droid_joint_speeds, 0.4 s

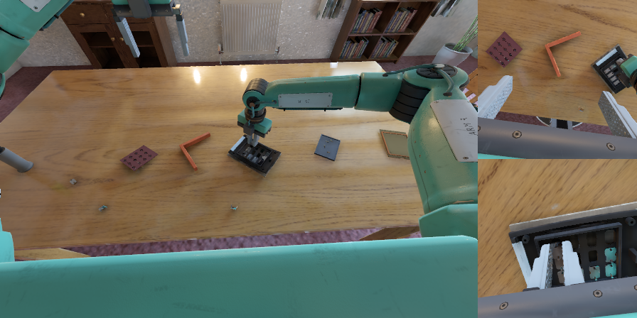R joints 89 26 -104 95 -92 76 107, 590 -82 37, 0 0 -100, -62 -79 0, 14. L joints 100 31 -71 86 -82 115 -121, 614 162 363, 0 0 -100, 0 -100 0, 110. Torso joints 549. Base. Head -3 54. Camera 129 -4 570, 58 -3 -81, -5 -100 0

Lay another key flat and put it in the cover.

[-0.02, 0.00, -0.01, -0.02, -0.02, -0.02, -0.01, 0.91, 0.00, 0.00, 0.00, 0.00, 0.00, 0.00, 0.00, 0.00, 0.000, 0.000, 0.000, 0.000, 0.00, 0.00]
